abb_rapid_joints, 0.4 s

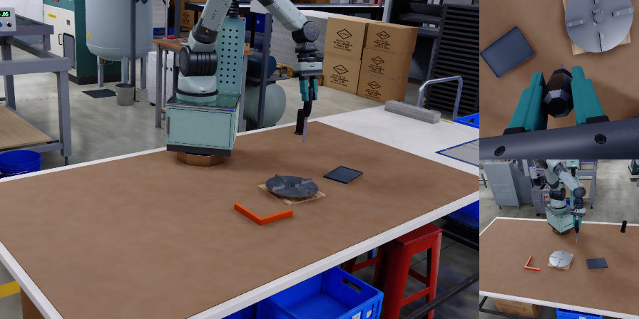R joints -30 26 63 120 -51 48 -92, 112 386 306, 22 16 -96, 59 -81 0, 29. Camera 1976 261 739, -94 -5 -35, -8 99 7
MoveAbsJ [-29.8,26.3,62.6,120.5,-51.4,48.2,-92.3], vmax, fine, tool0;
g_MoveTo 28.9;

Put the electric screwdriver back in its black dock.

MoveAbsJ [-41.7,32.5,64.1,114.2,-55.0,52.2,-98.6], vmax, fine, tool0;
g_MoveTo 0.0;
